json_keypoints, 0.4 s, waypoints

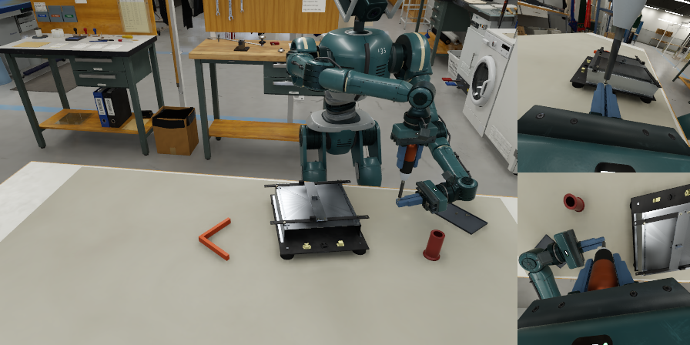R 549 2 258, 1 0 -100, -1 -100 0, 34. L 549 11 113, 0 -99 -16, -100 0 0, 2. Base. Camera 1438 -528 822, -84 9 -53, 11 99 -2
{"right": {"points": [547.6, 1.9, 377.8, 549.4, 29.3, 257.9, 549.1, -25.0, 257.8]}, "left": {"points": [549.1, 129.5, 131.8, 538.0, 11.0, 112.9, 559.6, 11.0, 112.9]}, "base": [0.0, 0.0, 0.000]}

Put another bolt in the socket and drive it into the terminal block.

{"right": {"points": [547.9, 1.8, 375.1, 549.3, 11.7, 255.1, 549.2, -8.3, 255.1]}, "left": {"points": [547.8, 128.9, 136.9, 537.4, 10.4, 118.2, 557.8, 10.3, 118.3]}, "base": [0.0, 0.0, -0.001]}
